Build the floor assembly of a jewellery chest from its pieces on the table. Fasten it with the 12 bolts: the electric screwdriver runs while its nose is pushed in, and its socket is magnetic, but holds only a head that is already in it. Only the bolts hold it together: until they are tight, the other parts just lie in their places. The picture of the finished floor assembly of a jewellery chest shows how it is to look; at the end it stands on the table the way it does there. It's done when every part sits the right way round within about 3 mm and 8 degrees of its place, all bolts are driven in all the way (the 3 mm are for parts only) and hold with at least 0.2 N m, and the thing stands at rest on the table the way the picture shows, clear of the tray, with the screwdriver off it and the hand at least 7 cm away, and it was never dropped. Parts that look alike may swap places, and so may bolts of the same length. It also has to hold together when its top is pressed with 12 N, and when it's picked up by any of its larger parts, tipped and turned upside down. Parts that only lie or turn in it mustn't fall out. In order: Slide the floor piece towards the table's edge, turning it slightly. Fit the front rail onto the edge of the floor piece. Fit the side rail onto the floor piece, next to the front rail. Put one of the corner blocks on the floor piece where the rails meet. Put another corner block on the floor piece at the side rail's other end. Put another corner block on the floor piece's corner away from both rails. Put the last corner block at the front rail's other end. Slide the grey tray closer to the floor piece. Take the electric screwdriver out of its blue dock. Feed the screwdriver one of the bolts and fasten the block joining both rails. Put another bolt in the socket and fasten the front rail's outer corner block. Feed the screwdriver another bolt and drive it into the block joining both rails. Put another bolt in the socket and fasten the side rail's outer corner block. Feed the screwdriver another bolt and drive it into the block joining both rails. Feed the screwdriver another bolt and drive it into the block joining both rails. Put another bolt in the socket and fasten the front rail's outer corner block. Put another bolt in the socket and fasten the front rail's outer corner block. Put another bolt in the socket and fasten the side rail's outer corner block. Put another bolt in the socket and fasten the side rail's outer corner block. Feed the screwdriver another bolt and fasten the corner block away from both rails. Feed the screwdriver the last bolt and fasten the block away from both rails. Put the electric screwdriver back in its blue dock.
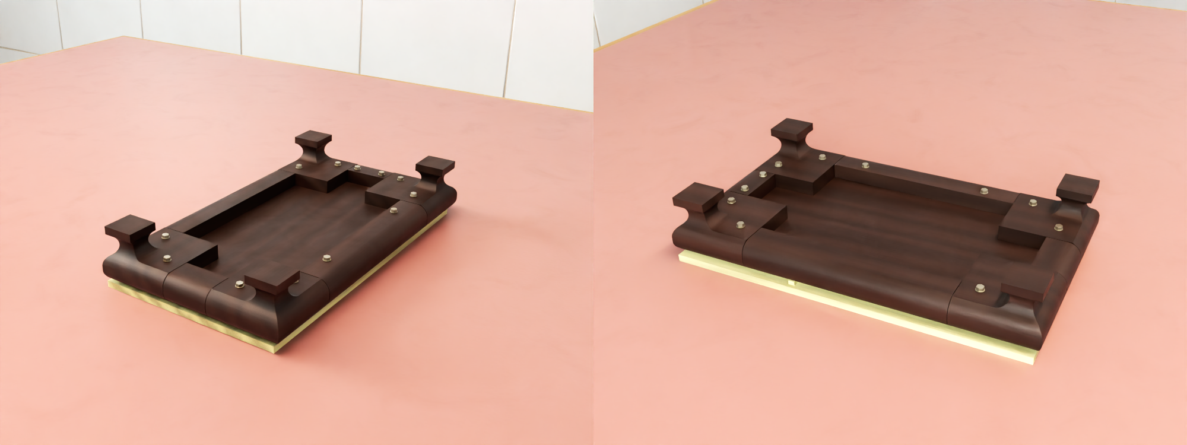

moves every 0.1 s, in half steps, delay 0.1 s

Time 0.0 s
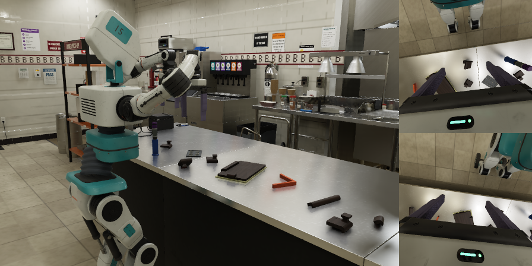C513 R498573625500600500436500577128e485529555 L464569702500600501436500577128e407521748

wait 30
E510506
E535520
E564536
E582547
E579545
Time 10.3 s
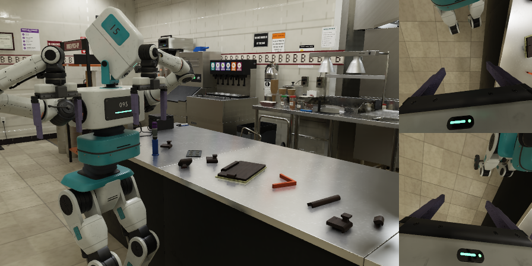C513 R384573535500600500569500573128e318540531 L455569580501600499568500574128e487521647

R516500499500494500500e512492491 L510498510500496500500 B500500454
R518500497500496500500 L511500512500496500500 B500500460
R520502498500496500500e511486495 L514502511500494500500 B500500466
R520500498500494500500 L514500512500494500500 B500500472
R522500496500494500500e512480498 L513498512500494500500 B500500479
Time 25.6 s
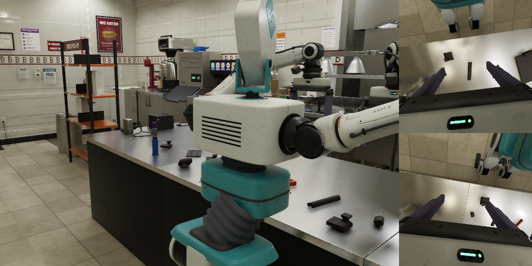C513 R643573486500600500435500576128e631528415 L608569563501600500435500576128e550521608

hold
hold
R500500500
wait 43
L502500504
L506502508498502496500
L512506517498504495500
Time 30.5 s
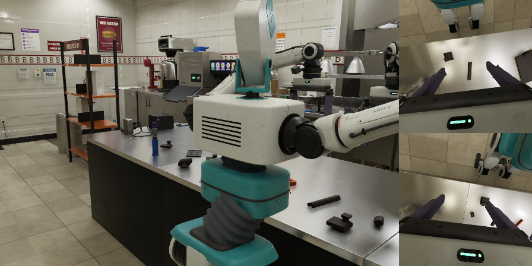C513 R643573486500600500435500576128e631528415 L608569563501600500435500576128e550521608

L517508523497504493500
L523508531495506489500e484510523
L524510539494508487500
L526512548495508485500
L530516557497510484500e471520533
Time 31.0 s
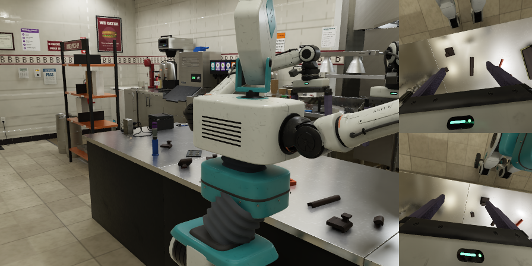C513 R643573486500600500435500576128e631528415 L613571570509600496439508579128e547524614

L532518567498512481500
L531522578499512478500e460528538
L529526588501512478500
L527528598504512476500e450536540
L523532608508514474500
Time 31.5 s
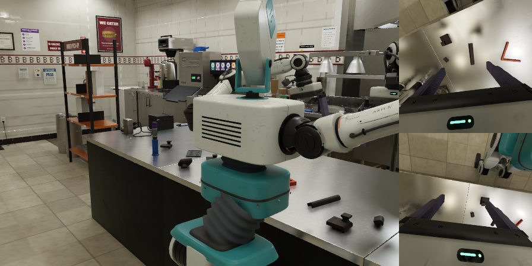C513 R643573486500600500435500576128e631528415 L621576590526596492451520585128e537532624

L514538619514516474500e436540538
L503542628520516476500
L491546636524516476500
L479552643528516479500e417544525
L464554648534516482500
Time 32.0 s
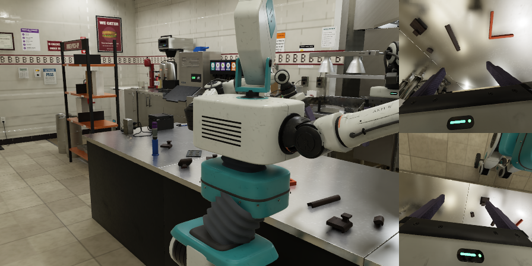C513 R643573486500600500435500576128e631528415 L623587623547588500470517594128e519545634

L447558649541518484500
L429562649545518488500
L410562651552518494500
L400554662565520497500e399528485
L408530669577520500500
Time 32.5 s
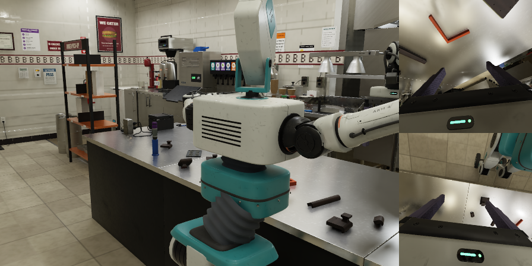C513 R643573486500600500435500576128e631528415 L607604664560577523487481597128e493557636

L433494658583520500500
L462468629582522498500
L480456597579526499500e474504492
L490454566576530503500
L500454539573536506500
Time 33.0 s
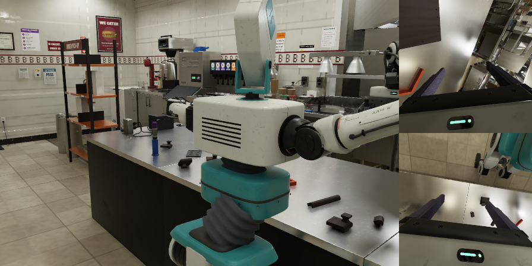C513 R643572486500600500435500576128e630528415 L591603702570546556505420559128e477561632

L514460511566540510500
L529458487558544507500
L542458466549548506500e511496506
Re500498500 L548466450541550508500
L548484436533552514500e526496508
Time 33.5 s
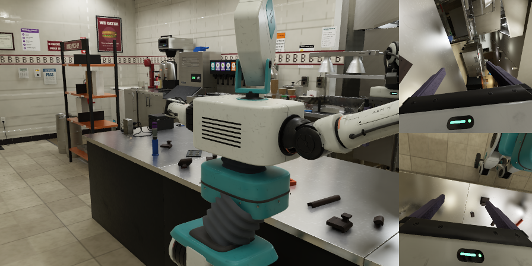C513 R643573486500600500435500576128e630529415 L595591704588519543522402498128e476562632

Re504496498 L540498433528550518500
L524526436522546525500e528498509
Re502496499 L509534443519544531500e526502508
L488560455514538540500
L474564466513532543500e527490507
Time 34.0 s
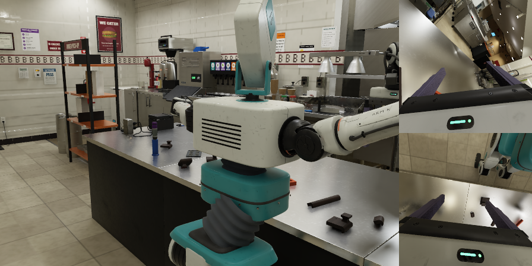C513 R643573486500600500435500576128e630529415 L604594687595532506532413462128e484561634

L459574477510528546500
L448570491509522549500e527496505
Re504492498 L434564504507516549500
L423564513505510550500e521494503
L419554519506506548500
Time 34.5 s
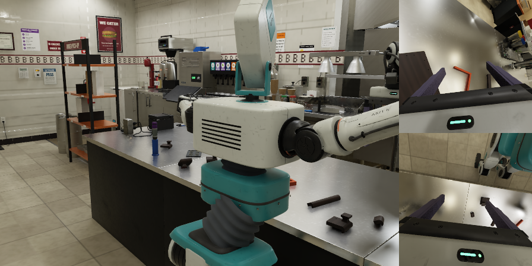C513 R643572486500600500435500576128e630529415 L591613682571569490554436445128e490557635

L412552524506500548500e514504502
Re502496499 L412534529505498544500
L412530529504496542500e514500502
L416522527506494537500
L417522525505494535500
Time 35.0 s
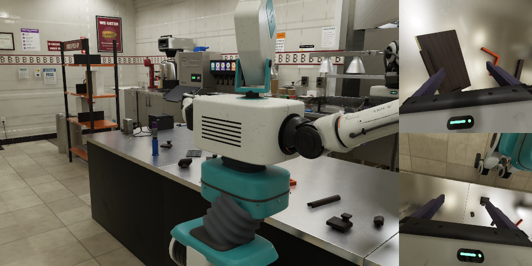C513 R643572486500600500435500576128e631528415 L568624689536593493575467442128e495556636

L427510524503494531500e509502500
L437506520503492527500
L443506515503492525500
L453500513503494521500
L465498509502496514500
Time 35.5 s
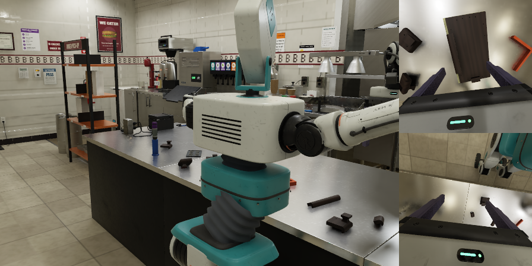C513 R643573486500600500435500576128e631528415 L548627695509600498585491447128e496557636

L474500505500496511500e502506499
L482500504501498506500
hold
L498498501501500502500
hold
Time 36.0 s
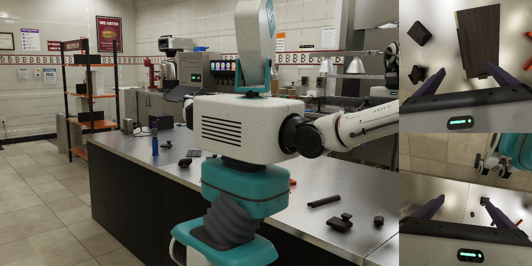C513 R643573486500600500435500576128e631528415 L541627696500600499586499449128e496557636

hold
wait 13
L500500500500500500460
L500508500500500500460
L500516500500500500460
L500526500
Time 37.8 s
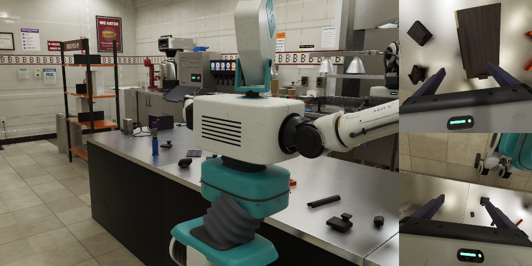C513 R643573486500600500435500576128e631528415 L541628696500600499586500449128e496557636

L498534501500500500460
L499542503500500500460
L499546503500500500460
L499548503
L500548504
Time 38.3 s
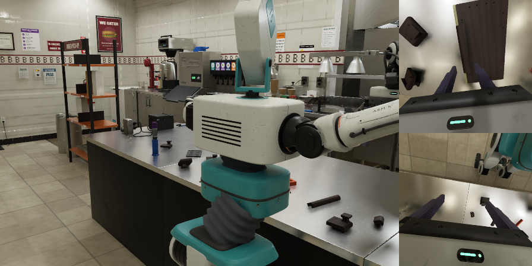C513 R643573486500600500435500576128e631528415 L541639697499600499586500449048e498561636

L502546504
L500544500
L500538500
L500530500
L500522500
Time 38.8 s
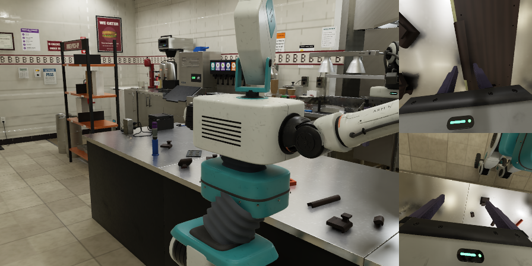C513 R643573486500600500435500576128e631528415 L541651697499600499586500449048e501566636

L500516500
hold
L500502500
L500500500500500500460
L498500501500500500460
L500500500500500500460
L500500500
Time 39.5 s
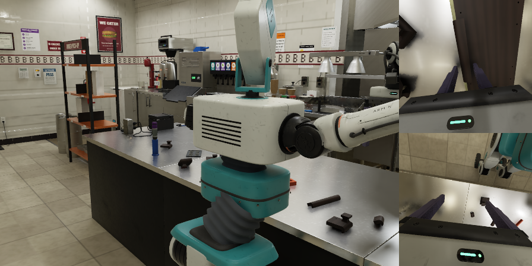C513 R643573486500600500435500576128e631528415 L541654697499600499586500449048e501568636

L500500500500500500460
L498500501500500500490
L498500501500500500490
L500500500500500500490
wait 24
R504504500503502501500
R508508499503506503500
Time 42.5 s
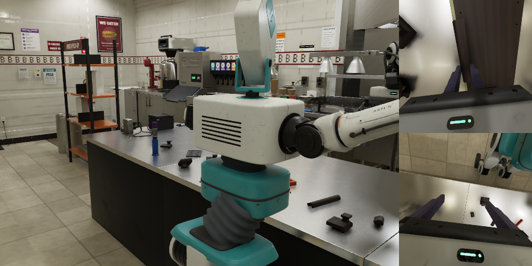C513 R643573486500600500435500576128e631528415 L541654697500600499586500449028e501568636

R512510497505510502500
R514514498508514503500e500524489
R518520501509518505500
R521526502510520507500e503538488
R521532503512522508500
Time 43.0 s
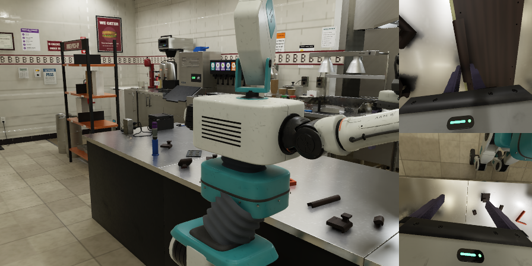C513 R647577486497600507446492584128e631535413 L541654697500600499586500449028e501568636

R523538507513522509500e510556489
R524544513512522512500
R522550519512524512500e515564500
R520556528512524512500e516570506
R514558540511522515500e522572514
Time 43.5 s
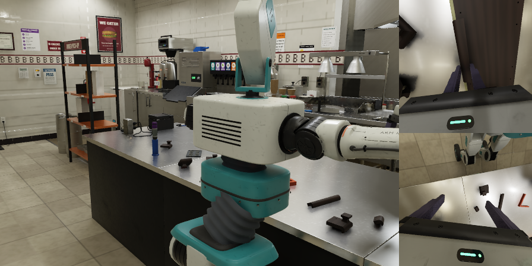C513 R653589489489597521467477591128e635551410 L541654697500600499586500449028e501568636

R509562549510518517500e525576526
R504564562509516516500e530578537
R496564574507514515500e533574549
R486560585504510514500e535568559
R478558596503506512500e534558570
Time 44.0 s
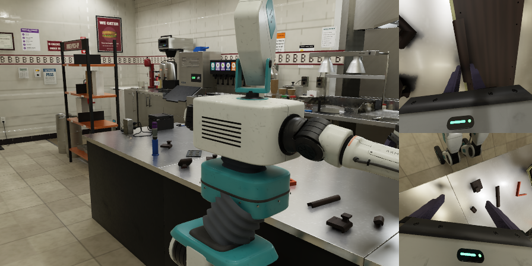C513 R654606506478593531486466593128e642572419 L541654697499600499586500449028e501568636

R468556603501502508500e534552579
R458548607498500505500e533540588
R451542610496496502500e533528597
R446538608496494495500e530516600
R441534602496492491500e525506603
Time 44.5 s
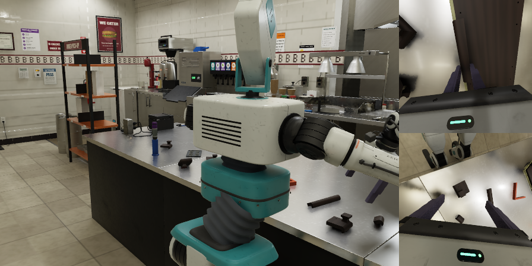C513 R643620535472592528487468594128e652585443 L541654697499600499586500449028e501568636

R438528596496490486500e519494605
R439526589494490483500e513484606
R442524581495490478500e508474604
R446524570497488473500e503466599
R454522563498488470500e496460594
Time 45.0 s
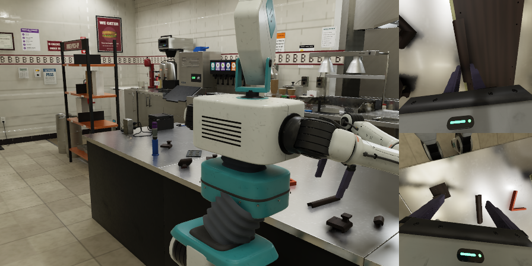C513 R626628560486597520474477594128e657582473 L541654697499600499586500449028e501568636

R463518554499490470500e489456586
R471516546501490469500e485452579
R479516540501490469500e482452572
R488512536501490469500e479454565
R494508531504492470500e477454556
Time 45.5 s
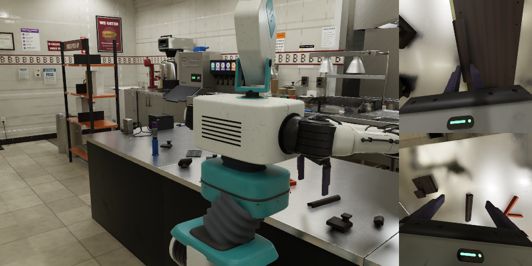C513 R618632573513597518459488590128e653570498 L541654697499600500586500449028e501568636

R500508524505492472500e478458549
R504504523504492474500e478462543 Le498502501
R505502520503494477500e477466537
R507500516502494481500e480470529
R508502512502496486500
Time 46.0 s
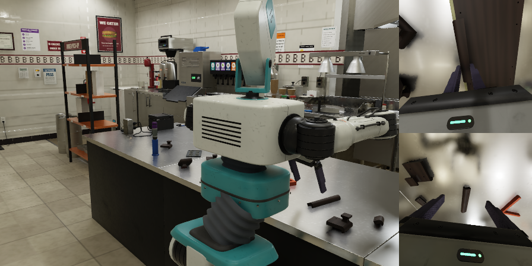C513 R619634580536590523451497587128e647558511 L541654697499600500586500449028e501568636

R507498510503496488500e487482515
R503498507503498492500
hold
R500500500500500500500
hold
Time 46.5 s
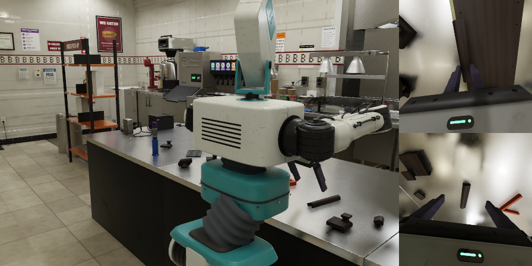C513 R620634582542587526449499586128e644555515 L541654697499600500586500449028e501568636

hold
R500500500
hold
L497500499499502498500
L489500496499506498500
L481500493499512498500
L478500490500518500500
L477500488500520500500
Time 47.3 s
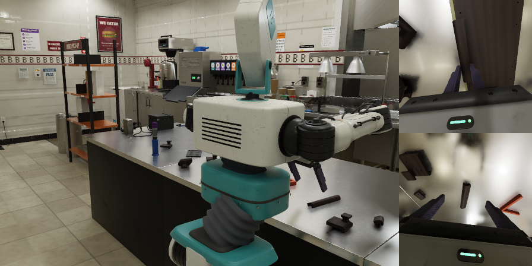C513 R620634582542587525449499586128e644555515 L539654696500600500584500445028e498568636

L474498486500524500500
L468498484498528501500
L466500483498530501500
L466498483498530501500
L467498484498528501500
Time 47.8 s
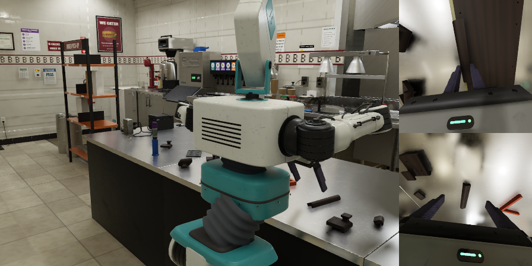C513 R620634582542587525449499586128e644555515 L531654692500600500568501427028e488567635

L470498487498524501500
L476498487497522499500
L482498489497520499500
L487498491497514499500
L490500492497510499500
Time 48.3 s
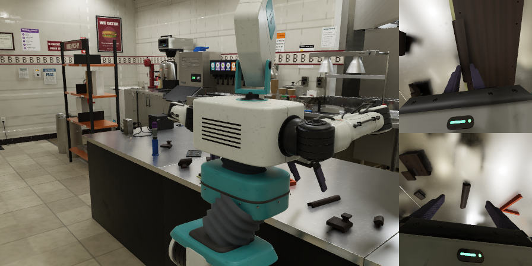C513 R620634582542587525449499586128e644555515 L524654689499600500552501415028e480566633

hold
hold
hold
hold
hold
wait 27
